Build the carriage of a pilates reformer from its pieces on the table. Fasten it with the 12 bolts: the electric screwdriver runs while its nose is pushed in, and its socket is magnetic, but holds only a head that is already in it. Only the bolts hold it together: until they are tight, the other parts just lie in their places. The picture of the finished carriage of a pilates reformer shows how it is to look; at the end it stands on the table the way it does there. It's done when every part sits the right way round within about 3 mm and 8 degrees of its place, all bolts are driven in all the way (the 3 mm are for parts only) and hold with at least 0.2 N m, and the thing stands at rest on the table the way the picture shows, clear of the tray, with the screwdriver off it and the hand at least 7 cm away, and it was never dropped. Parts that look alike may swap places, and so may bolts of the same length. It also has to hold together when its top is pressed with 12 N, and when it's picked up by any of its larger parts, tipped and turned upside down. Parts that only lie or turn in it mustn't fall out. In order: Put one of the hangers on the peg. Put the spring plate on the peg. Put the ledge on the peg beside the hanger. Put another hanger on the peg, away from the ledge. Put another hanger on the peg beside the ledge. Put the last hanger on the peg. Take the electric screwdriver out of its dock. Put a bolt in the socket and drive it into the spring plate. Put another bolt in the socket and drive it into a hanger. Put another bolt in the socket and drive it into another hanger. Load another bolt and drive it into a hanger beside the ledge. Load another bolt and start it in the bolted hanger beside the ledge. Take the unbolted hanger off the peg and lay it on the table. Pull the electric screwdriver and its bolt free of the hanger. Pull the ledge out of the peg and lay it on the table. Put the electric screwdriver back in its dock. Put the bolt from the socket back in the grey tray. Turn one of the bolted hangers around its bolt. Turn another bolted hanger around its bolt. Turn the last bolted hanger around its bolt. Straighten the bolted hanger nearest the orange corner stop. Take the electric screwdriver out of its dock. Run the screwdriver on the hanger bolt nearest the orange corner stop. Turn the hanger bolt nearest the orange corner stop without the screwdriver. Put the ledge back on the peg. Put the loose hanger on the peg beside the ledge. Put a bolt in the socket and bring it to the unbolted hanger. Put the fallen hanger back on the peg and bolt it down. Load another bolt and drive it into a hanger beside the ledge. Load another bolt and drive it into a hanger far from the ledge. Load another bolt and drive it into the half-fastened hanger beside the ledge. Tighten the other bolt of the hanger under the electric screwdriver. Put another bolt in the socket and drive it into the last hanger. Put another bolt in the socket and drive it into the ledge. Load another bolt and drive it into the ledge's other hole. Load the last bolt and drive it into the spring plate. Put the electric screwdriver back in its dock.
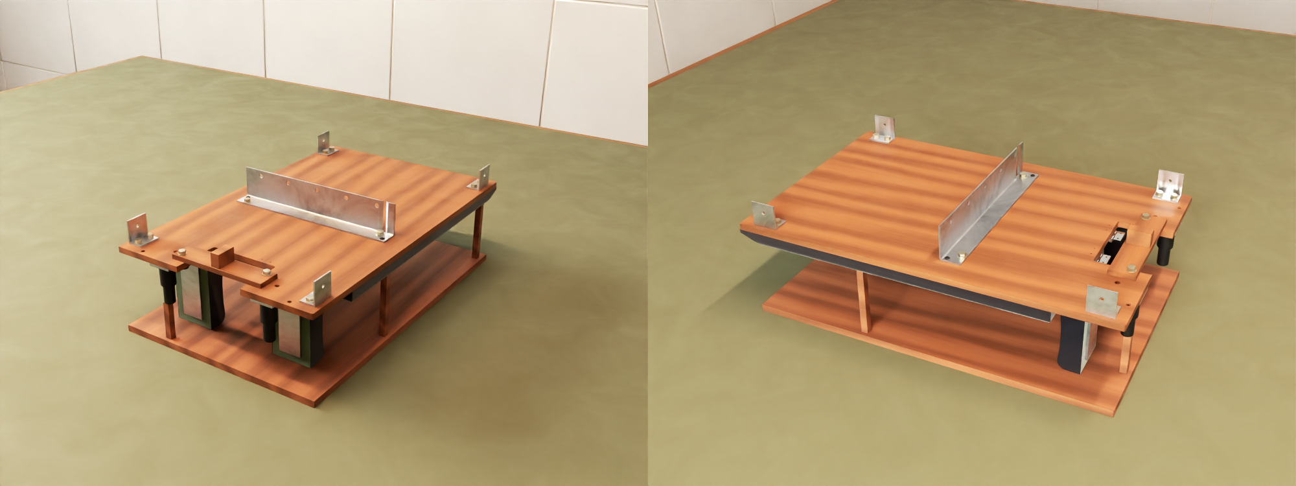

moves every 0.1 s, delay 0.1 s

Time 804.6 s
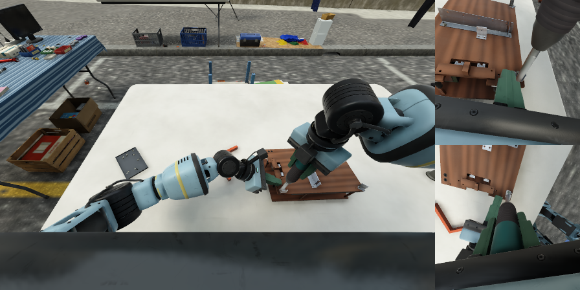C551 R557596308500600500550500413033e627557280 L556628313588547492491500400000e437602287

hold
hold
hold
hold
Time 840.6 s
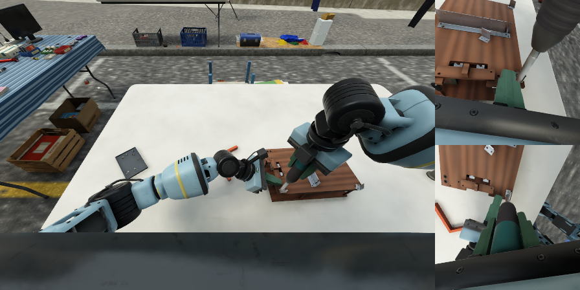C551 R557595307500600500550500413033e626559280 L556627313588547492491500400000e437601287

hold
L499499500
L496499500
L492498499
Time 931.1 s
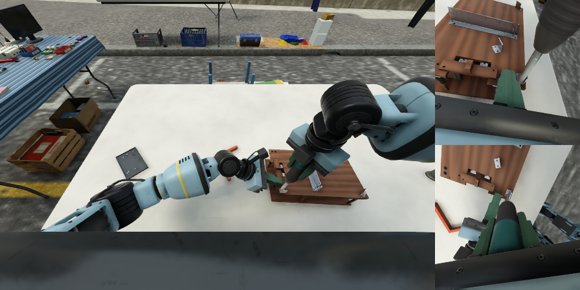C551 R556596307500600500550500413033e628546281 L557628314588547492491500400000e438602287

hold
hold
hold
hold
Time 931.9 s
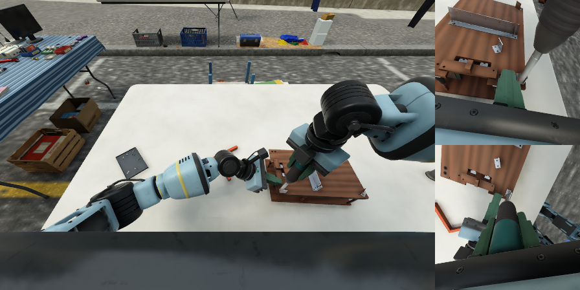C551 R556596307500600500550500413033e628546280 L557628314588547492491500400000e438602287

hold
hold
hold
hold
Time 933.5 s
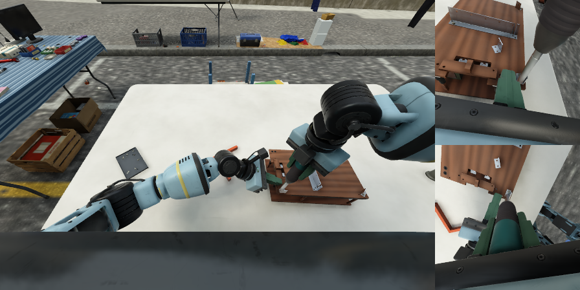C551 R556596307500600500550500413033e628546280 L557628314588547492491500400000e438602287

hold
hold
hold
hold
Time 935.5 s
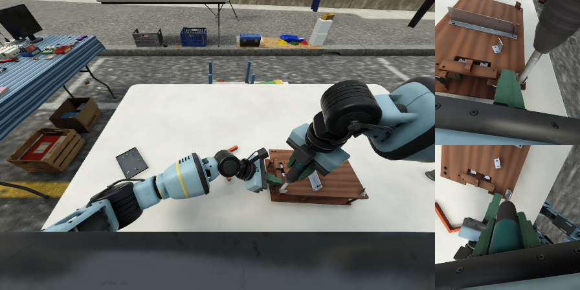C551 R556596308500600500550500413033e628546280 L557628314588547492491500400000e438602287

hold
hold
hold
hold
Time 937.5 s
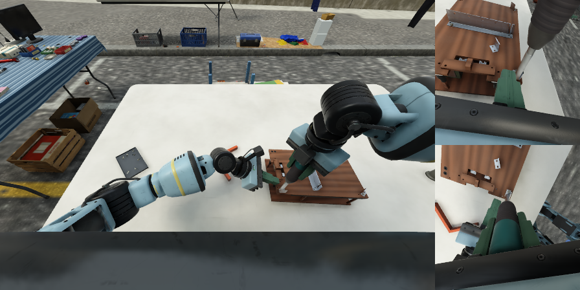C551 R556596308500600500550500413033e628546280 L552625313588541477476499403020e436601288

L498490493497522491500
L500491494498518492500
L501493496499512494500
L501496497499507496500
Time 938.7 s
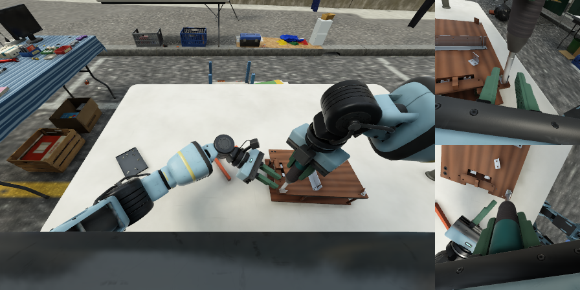C551 R556596307500600500550500413033e628546280 L552621310584530455453500412026e445600288

L506502497
L508503496
L510504495
L511504494
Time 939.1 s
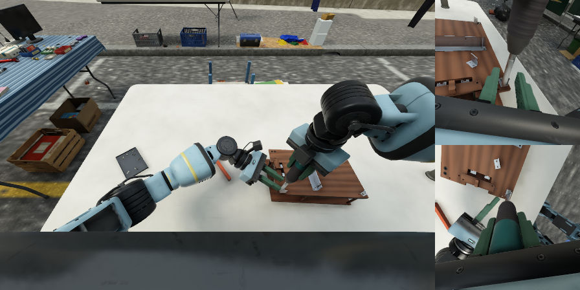C551 R556596307500600500550500413033e628546280 L556622308584530455453500412026e447600288

L511504494
L509504495
L506502497
L503501498
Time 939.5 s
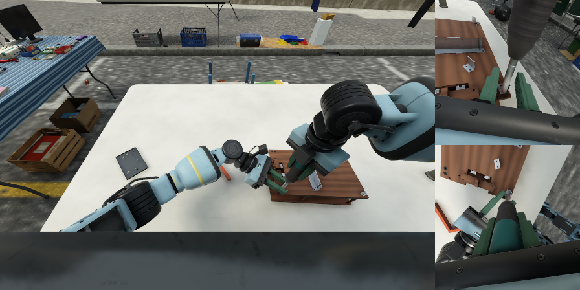C551 R556596307500600500550500413033e628546280 L559623307584530455453500412026e451600287

L501501499
hold
hold
hold
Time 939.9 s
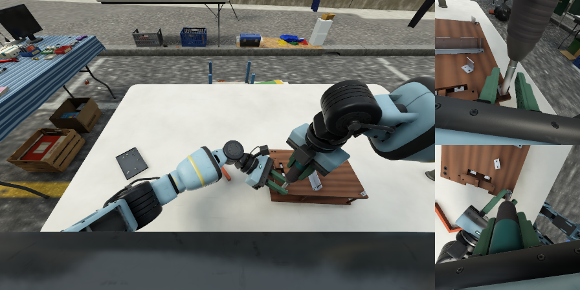C551 R556596308500600500550500413033e628546280 L560624306584530455453500412026e451600287

hold
hold
hold
hold
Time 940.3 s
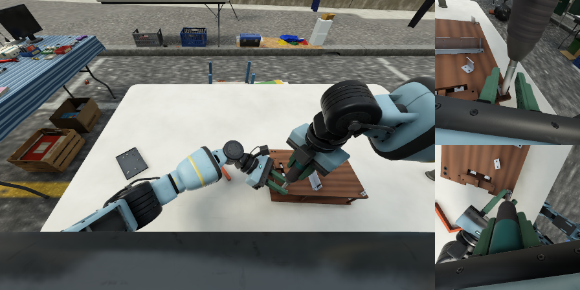C551 R556596307500600500550500413033e628546280 L560624306584530455453500412026e451600287

hold
hold
hold
L500500500500500500474
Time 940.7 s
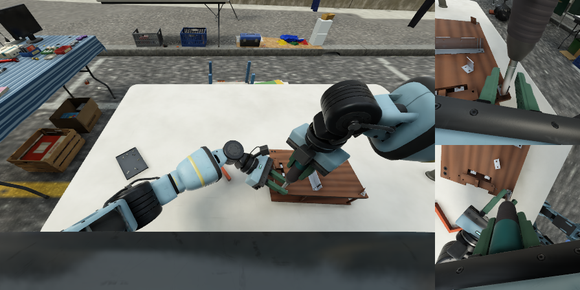C551 R556596307500600500550500413033e628546280 L559624306584530455453500412026e451600287

hold
hold
hold
hold
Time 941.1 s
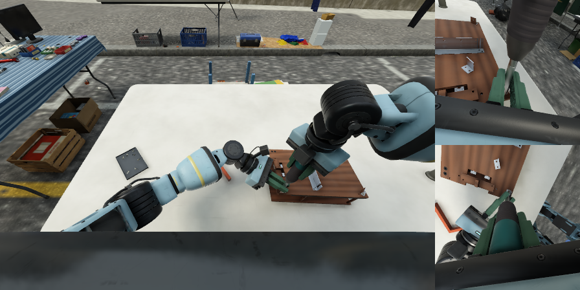C551 R556596307500600500550500413033e628546281 L559624306584530455453500412010e451600287

hold
hold
hold
hold
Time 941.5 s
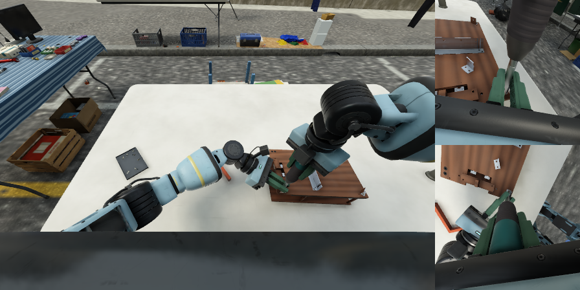C551 R556596307500600500550500413033e628546281 L559624306584530455453500412010e451600287

hold
hold
hold
hold
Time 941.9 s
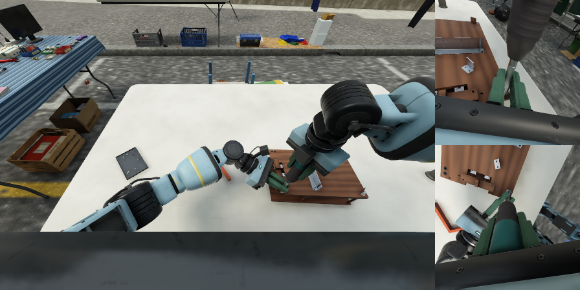C551 R556596307500600500550500413033e628546281 L560624306584530455453500412010e451600287

L501500500500496501500
L501500501500493501500e487506499
L500500501500491500500
L500500501500491500500
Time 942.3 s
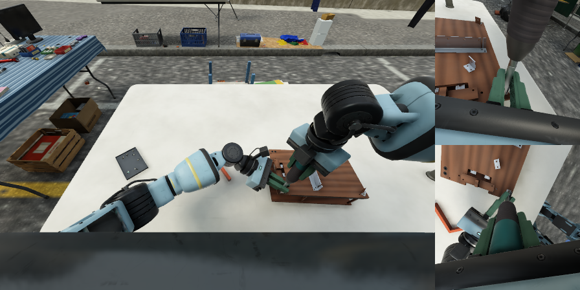C551 R556596307500600500550500413033e628546280 L560624306588531464462500407010e447603286

hold
R499499500 L500500500500498500500
hold
hold
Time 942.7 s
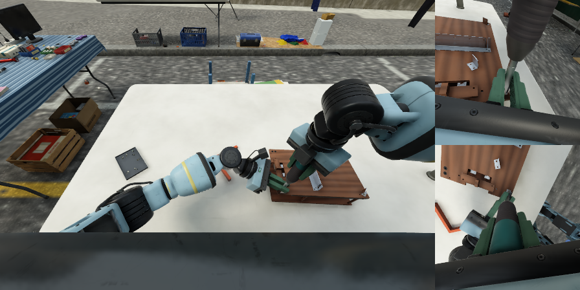C551 R556596307500600500550500413033e628546280 L560623306589531467465500406010e445603285

hold
hold
L501500500500497500500
L501500501500493500500
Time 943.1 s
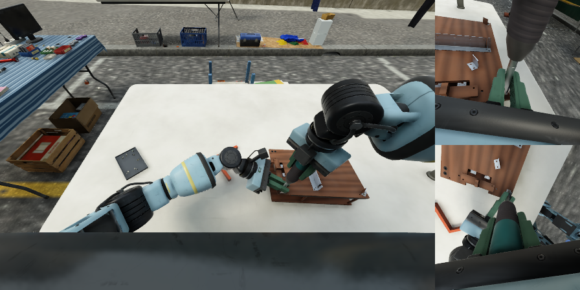C551 R556596307500600500550500413033e628546280 L560623306590531470468500405010e444603285

L501500501500491500500
L500500501500491500500
L500500500500494500500
L500500500
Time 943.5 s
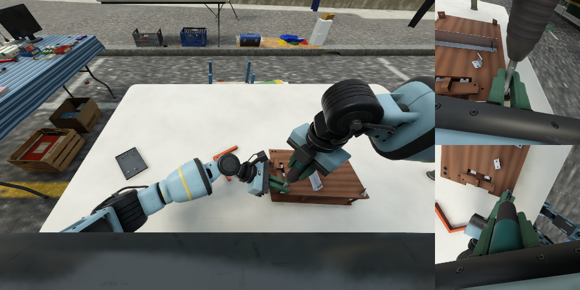C551 R556596307500600500550500413033e628546280 L560623307593531479478500402010e440605283

hold
hold
hold
hold
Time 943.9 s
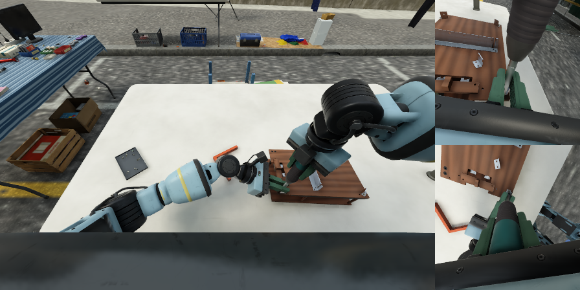C551 R556596307500600500550500413033e628546280 L560623307593531480479500402010e440605283

L500500500500497500500
L501500501500493500500e493500499
L500500501500491500500
L500500501500491500500
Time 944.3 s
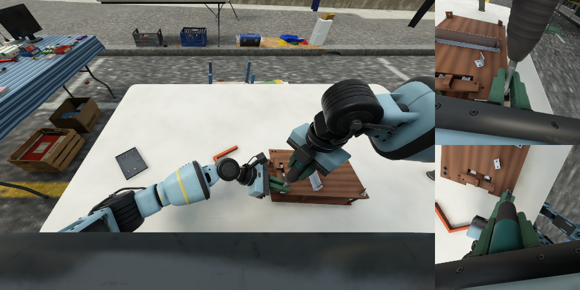C551 R556596307500600500550500413033e628546280 L560623307594531487487500401010e438605283

L500500501500494499500
hold
L500500500500499500500
hold
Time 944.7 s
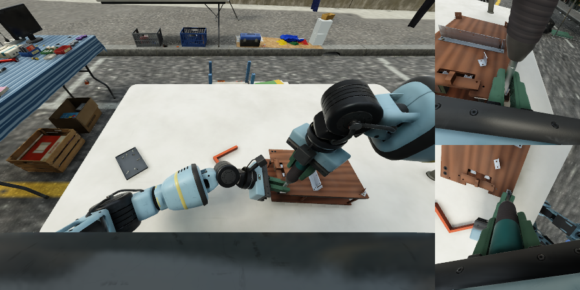C551 R556596307500600500550500413033e628546280 L560623307595531493492500400010e437606282

hold
hold
hold
L500501501500498500500
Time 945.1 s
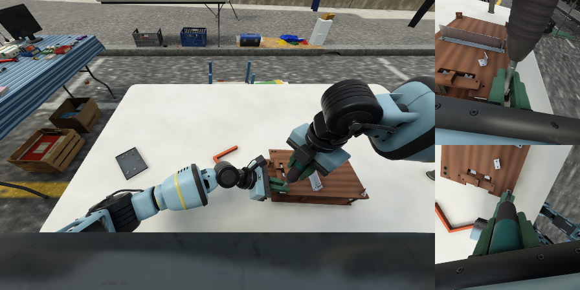C551 R556596307500600500550500413033e628546280 L560623307595531493493500400010e436606282

L500501501500494500500
L500501502500491500500e496502497
L500500502500490500500
L500500501500493500500
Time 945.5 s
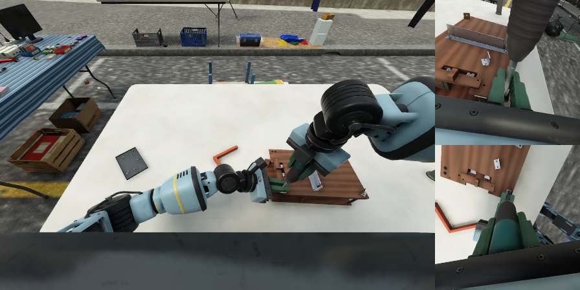C551 R556596307500600500550500413033e628546280 L560623308595531503504500400010e435608280

hold
hold
hold
hold
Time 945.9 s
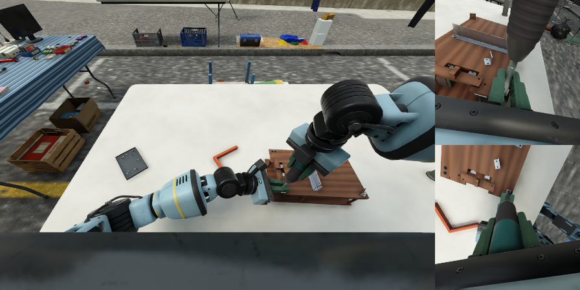C551 R556596307500600500550500413033e628546280 L560623308595531506506500400010e435609279

hold
L501500500500497500500
L500500501500494500500
L501500501500492500500
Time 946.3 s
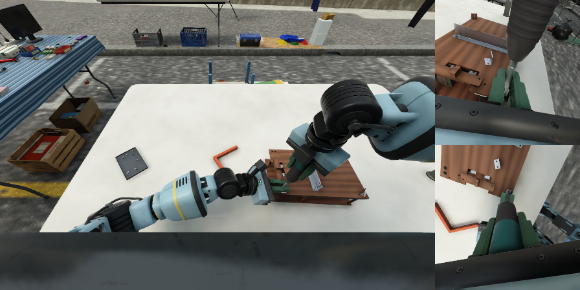C551 R556596307500600500550500413033e628546280 L560624308595531510510500401010e436611276

L501500501500491500500
L500500501500492500500
hold
hold
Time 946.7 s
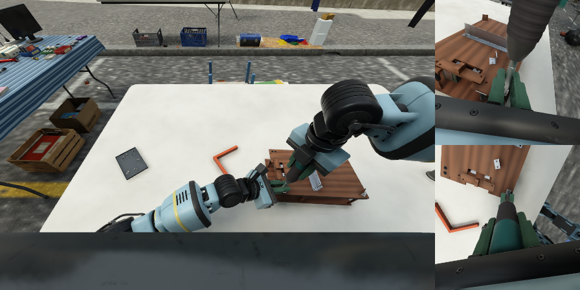C551 R556596307500600500550500413033e628546280 L560624308593531520521500402010e438616268

hold
hold
hold
hold
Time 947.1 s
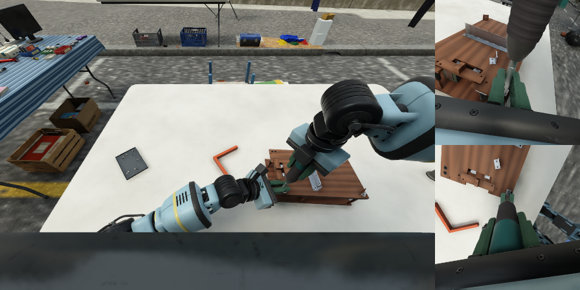C551 R556596307500600500550500413033e628546280 L560624308593531520521500402010e438616268

hold
hold
hold
hold
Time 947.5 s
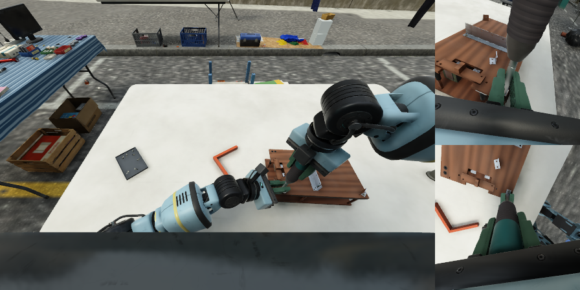C551 R556596307500600500550500413033e628546280 L560624308593531520521500402010e438616268

hold
hold
hold
hold
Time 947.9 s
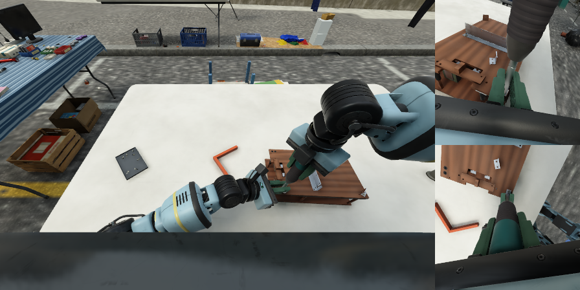C551 R556596307500600500550500413033e628546280 L560624308593531520521500402010e438616268

hold
hold
hold
hold
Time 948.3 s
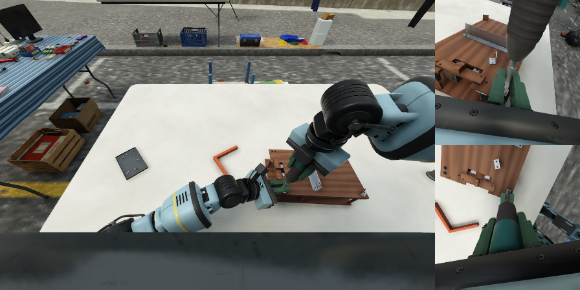C551 R556596307500600500550500413033e628546280 L560624308593531520521500402010e438616268

hold
hold
hold
hold
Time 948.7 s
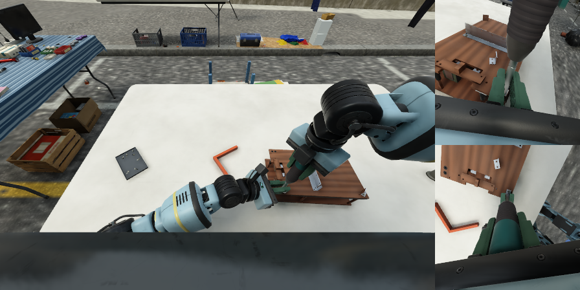C551 R556596307500600500550500413033e628546280 L560624308593531520520500402010e438616268

hold
hold
hold
hold
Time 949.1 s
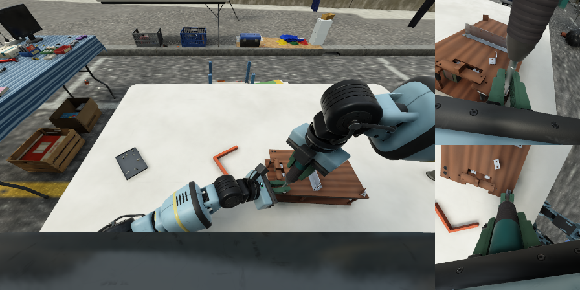C551 R556596307500600500550500413033e628546280 L560624308593531520521500402010e438616268

hold
hold
hold
hold
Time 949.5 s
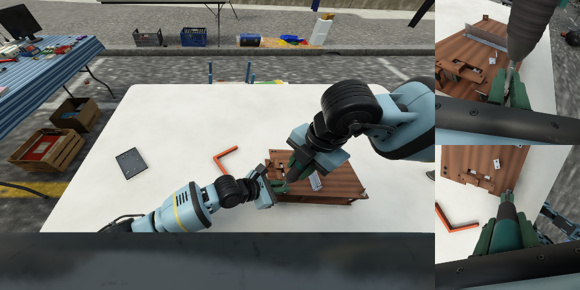C551 R556596307500600500550500413033e628546280 L560624308593531520520500402010e438616268

hold
hold
hold
hold
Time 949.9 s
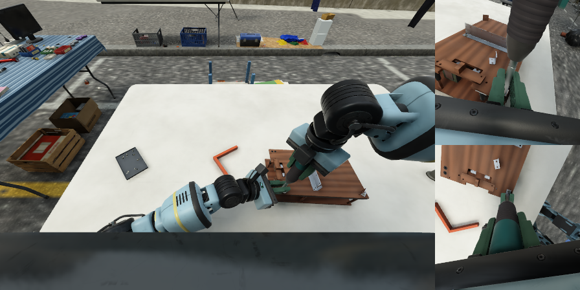C551 R556596307500600500550500413033e628546280 L560624308593531520520500402010e438616268

hold
hold
hold
hold
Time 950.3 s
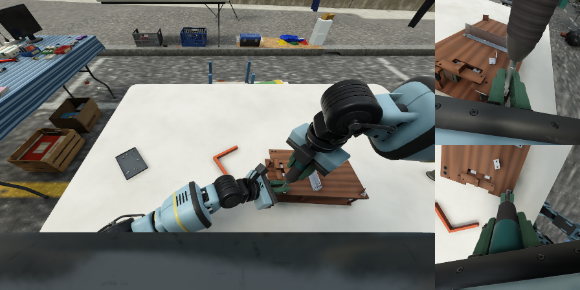C551 R556596307500600500550500413033e628546280 L560624308593531520521500402010e438616268

hold
hold
hold
hold
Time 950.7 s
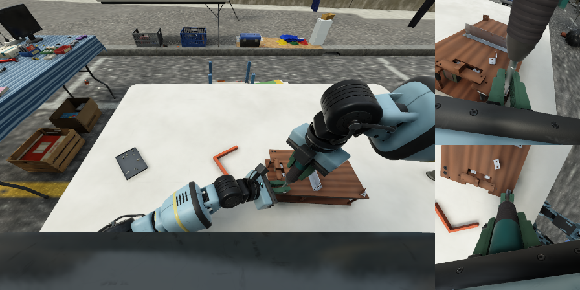C551 R556596307500600500550500413033e628546280 L560624308593531520520500402010e438616268

hold
hold
hold
hold
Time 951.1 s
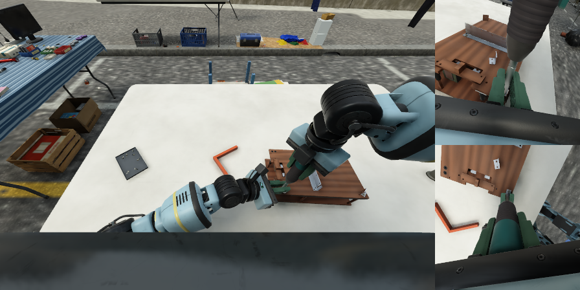C551 R556596307500600500550500413033e628546280 L560624308593531519520500402010e438616268

hold
hold
hold
L500500501500500500514
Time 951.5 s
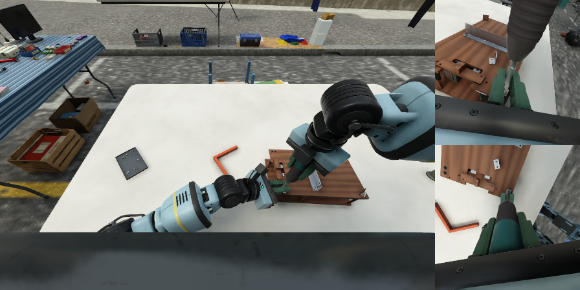C551 R556596307500600500550500413033e628546280 L560624308593531519520500402010e438616268

L500500501500500500505
hold
hold
L501500499500501500500e501500500
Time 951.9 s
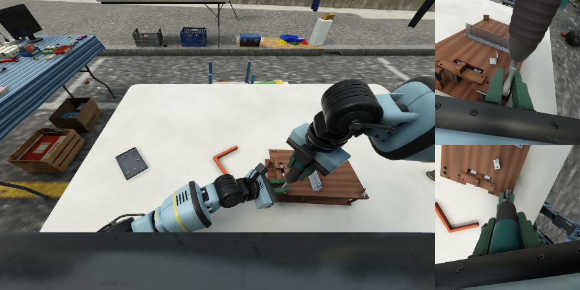C551 R556596307500600500550500413033e628546280 L560624309593531520520500402015e438616268

R500499500 L501500498500507500500e498494511
L500500498500514500500e495485524
L499500499500517500500
L500500498499517500500
